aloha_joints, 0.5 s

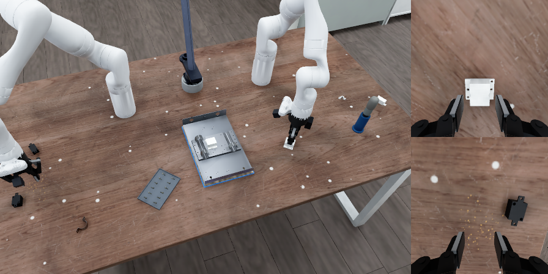R joints -43 38 14 97 -12 46 67, 358 -710 87, 0 0 -100, 8 -100 0, 41. L joints 2 35 -8 113 9 32 115, 459 274 57, 0 0 -100, -75 66 0, 44. Camera 1131 -337 1096, -58 21 -78, 32 95 1
[0.035, 0.611, -0.145, 1.980, 0.160, 0.564, 2.005, 0.52, -0.751, 0.670, 0.247, 1.697, -0.212, 0.800, 1.173, 0.48]

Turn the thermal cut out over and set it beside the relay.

[0.057, 0.669, -0.118, 1.995, 0.163, 0.489, 2.000, 0.52, -0.779, 0.793, 0.280, 1.446, -0.245, 0.938, 1.066, 0.48]
